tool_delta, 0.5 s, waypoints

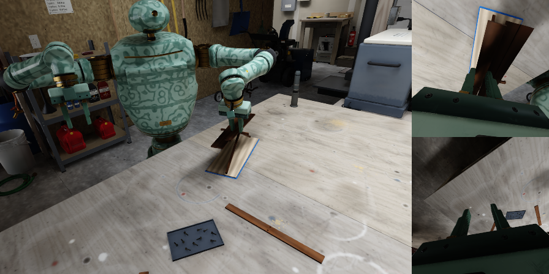R -437 318 720, 10 97 -23, 90 1 44, 46. L 95 437 849, 11 97 24, -90 0 44, 23. Base. Camera 601, -3 48 87, 100 6 0

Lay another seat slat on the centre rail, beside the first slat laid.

R500500501 L507506522500500500490 B500500500
